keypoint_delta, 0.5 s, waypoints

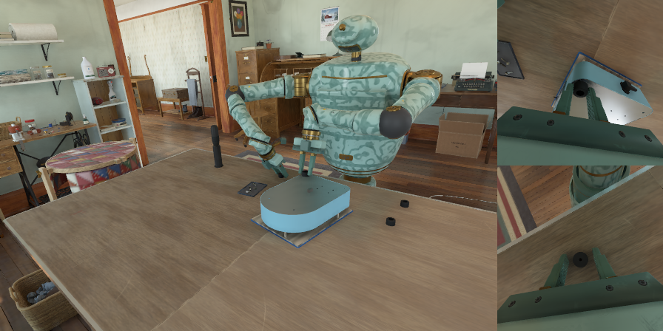R 108 516 1187, 43 85 30, 57 0 -82, 46. L 181 432 993, -20 95 -26, 81 1 -59, 26. Base. Camera 535, -3 37 93, 100 8 0

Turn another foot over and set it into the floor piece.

R499500500526500464476500537 L499500500515500491489501510
